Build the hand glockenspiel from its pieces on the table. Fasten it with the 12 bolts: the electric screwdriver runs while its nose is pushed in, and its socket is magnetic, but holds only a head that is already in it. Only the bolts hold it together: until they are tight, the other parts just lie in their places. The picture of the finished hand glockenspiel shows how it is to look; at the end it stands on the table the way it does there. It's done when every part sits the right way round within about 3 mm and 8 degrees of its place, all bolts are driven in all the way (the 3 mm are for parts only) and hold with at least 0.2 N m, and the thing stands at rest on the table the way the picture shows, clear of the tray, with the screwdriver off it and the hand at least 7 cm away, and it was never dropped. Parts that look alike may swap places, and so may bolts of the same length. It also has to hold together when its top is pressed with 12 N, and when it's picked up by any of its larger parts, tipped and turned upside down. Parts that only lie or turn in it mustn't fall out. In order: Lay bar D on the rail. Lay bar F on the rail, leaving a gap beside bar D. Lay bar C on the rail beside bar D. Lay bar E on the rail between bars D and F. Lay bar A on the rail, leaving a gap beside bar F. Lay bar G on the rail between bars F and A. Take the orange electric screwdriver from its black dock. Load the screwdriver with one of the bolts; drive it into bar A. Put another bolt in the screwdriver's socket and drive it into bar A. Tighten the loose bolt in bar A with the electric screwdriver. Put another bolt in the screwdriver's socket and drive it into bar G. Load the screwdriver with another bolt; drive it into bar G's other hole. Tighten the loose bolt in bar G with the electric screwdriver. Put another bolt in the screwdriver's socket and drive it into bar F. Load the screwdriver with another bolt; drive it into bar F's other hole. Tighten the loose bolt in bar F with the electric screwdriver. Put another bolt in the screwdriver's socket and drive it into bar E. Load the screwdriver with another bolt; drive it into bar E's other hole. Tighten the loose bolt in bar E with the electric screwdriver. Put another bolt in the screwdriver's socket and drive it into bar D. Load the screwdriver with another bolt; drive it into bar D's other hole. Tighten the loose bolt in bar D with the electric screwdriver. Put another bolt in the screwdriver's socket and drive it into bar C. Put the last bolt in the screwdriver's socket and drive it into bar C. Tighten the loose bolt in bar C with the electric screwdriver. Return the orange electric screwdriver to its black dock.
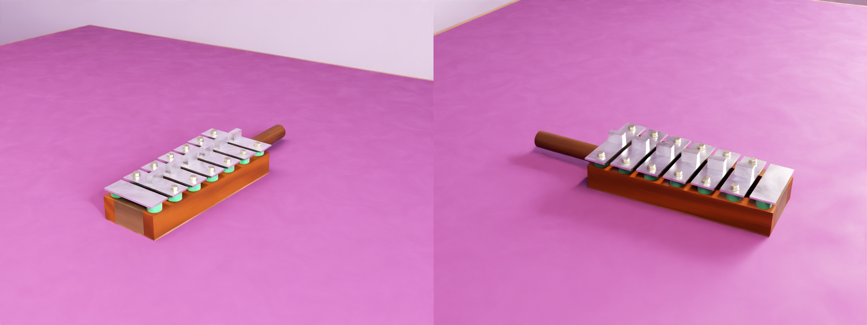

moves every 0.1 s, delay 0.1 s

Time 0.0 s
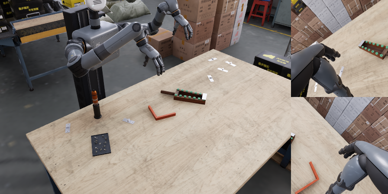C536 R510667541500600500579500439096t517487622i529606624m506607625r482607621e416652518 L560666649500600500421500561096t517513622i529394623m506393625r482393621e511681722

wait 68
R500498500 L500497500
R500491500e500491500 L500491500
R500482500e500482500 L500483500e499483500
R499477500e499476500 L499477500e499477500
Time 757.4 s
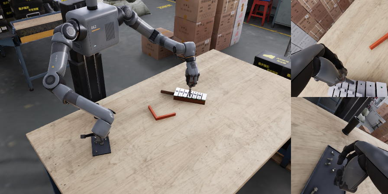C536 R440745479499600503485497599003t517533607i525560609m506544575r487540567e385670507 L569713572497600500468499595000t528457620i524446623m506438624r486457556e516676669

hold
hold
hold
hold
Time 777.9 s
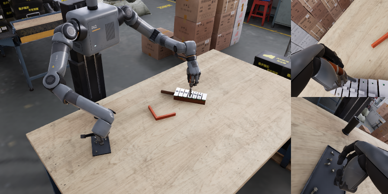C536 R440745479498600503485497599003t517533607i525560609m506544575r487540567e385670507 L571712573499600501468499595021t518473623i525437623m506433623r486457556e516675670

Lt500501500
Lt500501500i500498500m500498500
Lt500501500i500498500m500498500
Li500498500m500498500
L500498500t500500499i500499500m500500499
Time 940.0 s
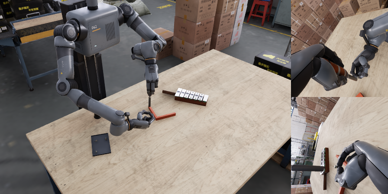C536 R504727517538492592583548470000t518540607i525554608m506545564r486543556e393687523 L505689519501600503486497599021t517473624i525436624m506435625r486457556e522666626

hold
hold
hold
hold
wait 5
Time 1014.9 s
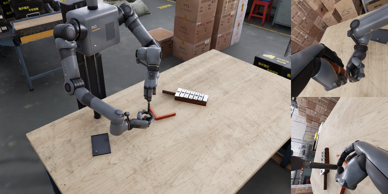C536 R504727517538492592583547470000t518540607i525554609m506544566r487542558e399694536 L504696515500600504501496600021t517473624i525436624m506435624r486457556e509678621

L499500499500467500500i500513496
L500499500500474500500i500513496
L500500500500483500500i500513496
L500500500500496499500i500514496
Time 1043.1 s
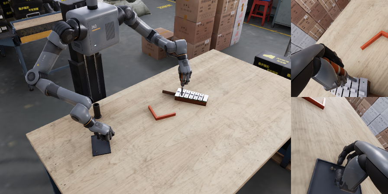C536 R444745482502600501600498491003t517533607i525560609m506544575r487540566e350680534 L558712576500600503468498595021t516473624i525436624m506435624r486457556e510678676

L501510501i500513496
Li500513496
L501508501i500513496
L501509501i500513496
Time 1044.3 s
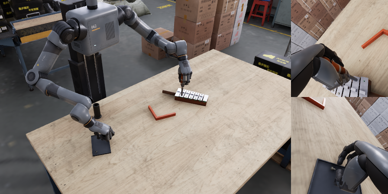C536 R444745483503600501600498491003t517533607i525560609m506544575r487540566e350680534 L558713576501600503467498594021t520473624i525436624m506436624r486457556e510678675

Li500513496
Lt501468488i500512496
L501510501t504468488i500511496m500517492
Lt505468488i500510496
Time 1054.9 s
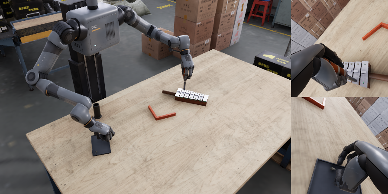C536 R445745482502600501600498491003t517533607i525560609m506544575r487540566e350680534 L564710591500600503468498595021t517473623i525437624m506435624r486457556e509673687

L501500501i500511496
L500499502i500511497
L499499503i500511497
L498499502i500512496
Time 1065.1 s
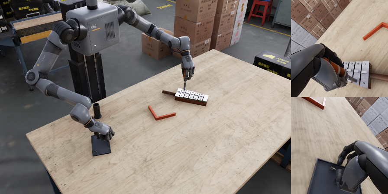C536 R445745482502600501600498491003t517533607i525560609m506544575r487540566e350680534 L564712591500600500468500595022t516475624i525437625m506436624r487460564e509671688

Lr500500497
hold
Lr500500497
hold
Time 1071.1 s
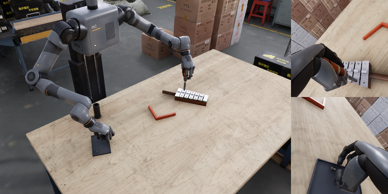C536 R445745482502600501600498491003t517533607i525560609m506544575r487540566e350680534 L564712591500600500468499595022t517475624i525437625m506436625r486457556e509670688

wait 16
Lt505465486
hold
R500501501
R500502504499499499500
R500502505499498499500
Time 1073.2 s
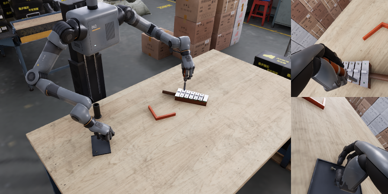C536 R445745483503600501600497492003t517533607i525560609m506544575r487540566e350680535 L565712591500600500468499595022t517475624i525437625m506436625r486457556e509670688

R500502504
R501503503500498500500
R501506502
R500507500500499500500
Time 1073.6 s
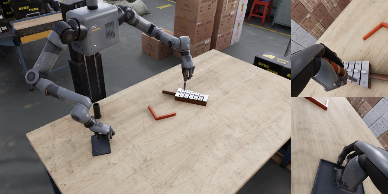C536 R445747484503600500600497494003t517533607i525560609m506544575r487540566e350680535 L565712591500600500468500595022t517475624i525437625m506436625r486457556e509670688

R500508500
R500506500
R500503500
hold
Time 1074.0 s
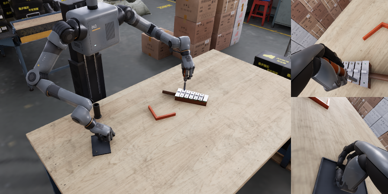C536 R445749484504600500600496495003t517533607i525559608m506544575r487540566e351680535 L564712591500600500468500595022t517475624i525437625m506436625r486457556e509670688

R499502500
R499501500
hold
R498501499i500501501
R496501499
R494501498i500501501
R494501498
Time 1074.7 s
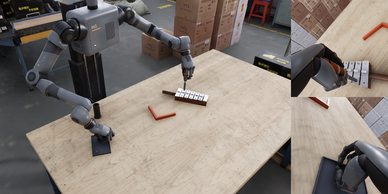C536 R444749484503600500600497495003t517532607i525560609m506544575r487540566e350680535 L565712591500600500468500595022t517475624i525437625m506436625r486457556e509670688

R494501498i500501501
R494500498
R496500499i500499500 Lm500515494
hold
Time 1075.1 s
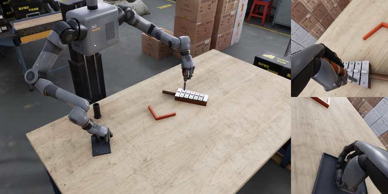C536 R441749483503600500600497495004t517532607i525561610m506544575r487540566e349679535 L564712591500600500468499595022t517475624i525437625m506436625r486457556e509670688

hold
hold
hold
Re494486486
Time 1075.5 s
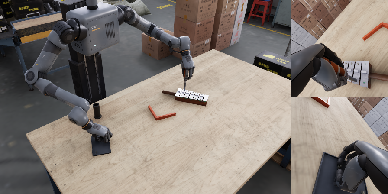C536 R441749483503600500600497495003t517532607i525560609m506544575r487540566e349679535 L565712591500600500468499595022t517475624i525437625m506436625r486457556e509670688

hold
hold
hold
R500495500500499500500
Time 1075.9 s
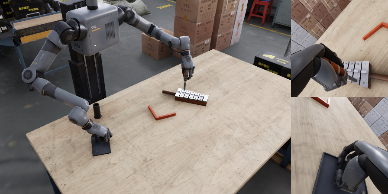C536 R441749483503600500600497495003t517532607i525560609m506544575r487540566e347676532 L564712591500600500468499595022t517475624i525437625m506436625r486457556e509671688

R500491500500498500500
R501492499501493499500
R503496499501487498500
R504497498501481498500 Lt506465486
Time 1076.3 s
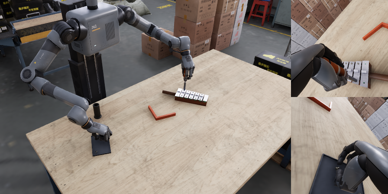C536 R442746483505600501600495506003t517532607i525560609m506544575r487540566e347673528 L564712591500600500468500595022t517475624i525437625m506436625r486457556e509671688

R505498498502476498500
R506497497502476497500
R506496498503478497500 Lt505465486
R504497499502483498500
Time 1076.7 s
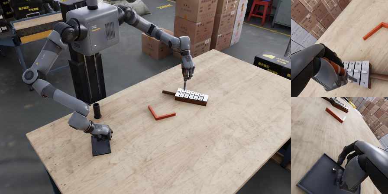C536 R444745482507600506592491539003t517532607i525560609m506544575r487540566e355673521 L565712591500600500468500595022t518475624i525437625m506436625r486457556e509671688

R503498499501488499500
R501499499501494500500
R500500500501498500500 Lt504465486
hold
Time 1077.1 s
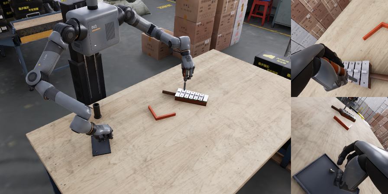C536 R445744482507599509586489549003t517532607i525560609m506544575r487540566e359673518 L565712591500600500468500595022t517475624i525437625m506436625r486457556e509671688

R500500500
hold
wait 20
Lt504465486
hold
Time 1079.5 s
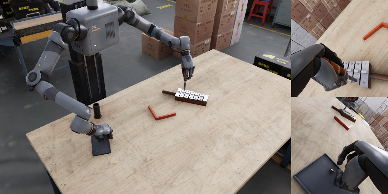C536 R445744482507599509586489549003t517532607i525560609m506544575r487540566e359673518 L565712591500600500468500595022t517475624i525437625m506436625r486457556e509671688

hold
hold
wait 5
R500500500501500501500
R499503501503498504500
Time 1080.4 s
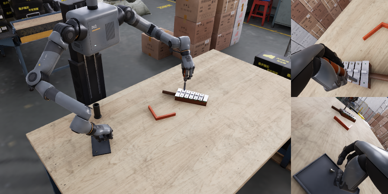C536 R445744482507599509586490549003t517532607i525560609m506544575r487540566e359673518 L564712591500600500468500595021t517475624i525437625m506436625r486457556e509671688

R497506502505497507500
R498506502507497508500
R498505501507497508500
R500506500506497509500
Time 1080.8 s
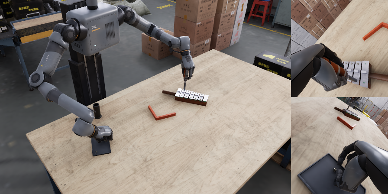C536 R444747483495598518585494552003t517532607i525560609m506544575r487540566e366673515 L565712591500600500468500595021t517475624i525437625m506436625r486457556e509671688

R501507500506497508500
R501506500
R500505500501499502500
R500504500
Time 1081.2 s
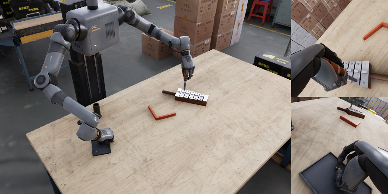C536 R444749483487596523584498555003t517532607i525560609m506544575r487540566e372674513 L565712591500600500468499595021t517475624i525437625m506436625r486457556e509671688

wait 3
Rt499500501
Rt500502501i500499500
R500501500t500501500i500497499
Rt500503499i500495498m500500497r500500497
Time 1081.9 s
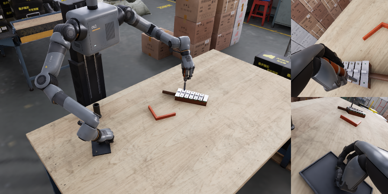C536 R443749483487596523584498555001t518534607i525559609m506544575r487540566e372674513 L564712591500600500468500595021t517475624i525437625m506436625r486457556e509671688

R500501501t500504499i500495498
R500500500m500500497r500500497
Rm500500497r500500497
Rt500502500m500500497r500500497
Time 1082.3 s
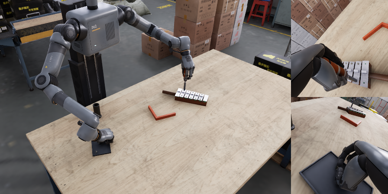C536 R443750483487596523584498555000t518537606i525554607m506544571r487540563e372674513 L565712591500600500468500595021t517474624i525437625m506436625r486457556e509671688

Rt500502500m500500497r500500497
Rm500500497r500500497
Rt499498501i500503501m500500497
Ri500502501m500500499r500501500
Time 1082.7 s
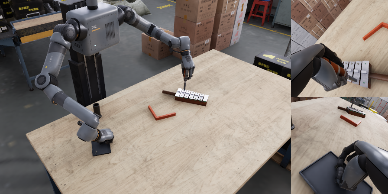C536 R443750483487596523584498555000t518538606i525554607m506544567r487541559e372674513 L565712591500600500468500595021t517474624i525437625m506436625r486457556e509671688

Ri500503501m500500508r500500508
Rt500502501i500498501
Rt500504501i500496501
R500501500
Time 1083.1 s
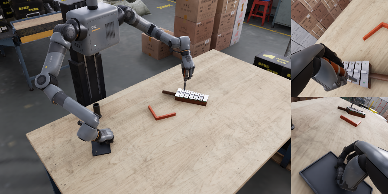C536 R443749483487596523584498555000t517539607i525554609m506544575r487540566e372673513 L565712591500600500468500595021t517474624i525437625m506436625r486457556e509671688

Rt500501500
Rt500501499i500498498m500500499r500500499
Rt501504498i500496497m500500497r500500497
hold
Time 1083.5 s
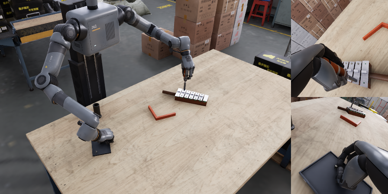C536 R443749483487596523584498555000t517539607i524553609m506544574r487541566e372673513 L564712591500600500468500595021t517475624i525437625m506436625r486457556e509671688

Rm500500497r500500497 Lt505465486
Rm500500497r500500497
Rm500500497r500500497
Rm500500497r500500497
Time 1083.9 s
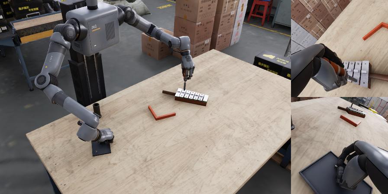C536 R443749483487596523584498555000t517540607i524553609m506544570r487541562e372674513 L564712591500600500468500595021t517474624i525437625m506436625r486457556e509671688

Rm500500497r500500497
Rm500500497
Rm500500497r500501497e503508506
Rm500500497
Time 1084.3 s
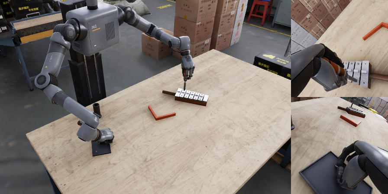C536 R444749483487596523584498555000t517540607i524553609m506544566r487541559e372675514 L564712591500600500468500595021t517474624i525437625m506436625r486457556e509671688

hold
Rm500501498r500501499
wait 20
Ri500495497
hold
hold
hold
hold
hold
hold
L500501500
R500500500 L503501499501500503500
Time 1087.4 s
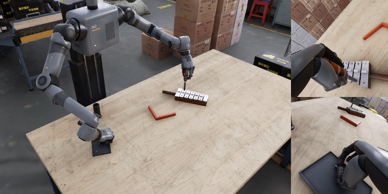C536 R444749483487596523584498555000t517540607i524553609m506545563r486542557e373675514 L565712591500600500468500595021t517474624i525437625m506436625r486457556e509671688

L509501496503500508500
R500499499 L514502494505500512500
L517503494506500514500
R500498500 L517504494506500515500m500514494
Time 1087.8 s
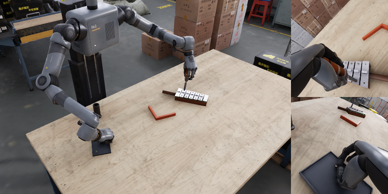C536 R443749483487596523584498555000t517540607i524553609m506545563r486542557e373675514 L568712590486599506468490594021t517475624i525437625m506436625r486457556e516669680

R501496500 L517505494506500515500
R502490500 L517506494505500514500
R503484500501501501500 L517506494505500514500
R506478502502504504500 L514505495505500512500
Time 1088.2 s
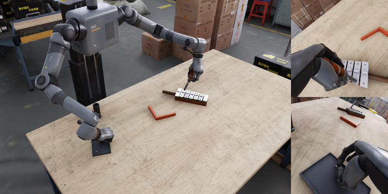C536 R444746483487596523584498555000t517540607i524553609m506545563r486542557e371674514 L574713587465593514472476593021t517475624i525437625m506436625r486457556e524665665

R513472504504508508500 L509504496504500508500
R519467507506512511500 L505500498502499504500
R522463509509515513500 L501496500
R526464510512517514500 L499493501499500498500
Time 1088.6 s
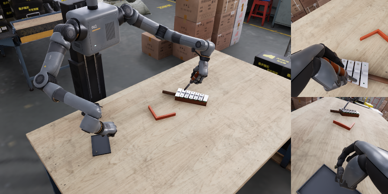C536 R450733486478592533590506542000t517540607i524553609m506545563r486542557e373671511 L577715586454587518475468591021t517474624i525437625m506436625r486457556e527664658

R530470511515519515500 L496490502498500496500
R532479512517521515500 L495487501498500495500
R531486511518521514500 L496485500
R529493511519521513500 L491485496499501498500
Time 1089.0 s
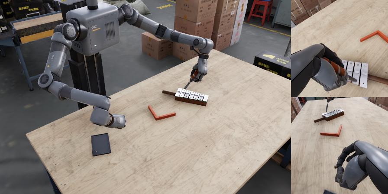C536 R463721491473576559596521518000t517540607i524553609m506545563r486542557e383671508 L576710587459590516474472592021t517474624i525437625m506436625r486457556e526664663

R530498511519521512500 L480486490499501498500
R529501512519521510500 L469488486499502496500
R528502512520521507500 L461488482498502495500
R528505512521521504500 L456488480497502495500
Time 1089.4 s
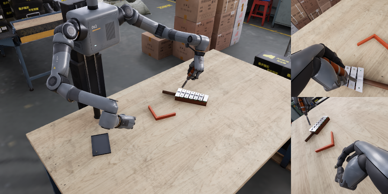C536 R476719497485550585593536496000t517540607i524553609m506545563r486542557e391674510 L566705582464592516474474593021t517474624i525437625m506436625r486457556e524666668

R528508513522521503500 L455487479497503495500
R527513514522521502500e506515514 L456487477497503495500
R527517514522521500500 L457487475497503495500
R526519514520520499500 L459488473497503494500
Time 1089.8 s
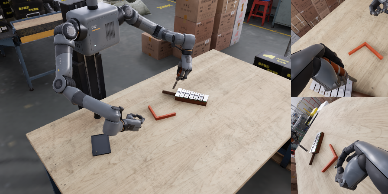C536 R490722504512518598588544481000t517540607i524553609m506545563r486542557e395681516 L547700572473595513476481595021t517474624i525437625m506436625r486457556e521669669

R523518515517518497500 L461488471497503494500
R519513517513514497500 L463488469497503495500
R517505519509509498500 L465488466497502495500
R513500519504505498500 L467488464497502495500
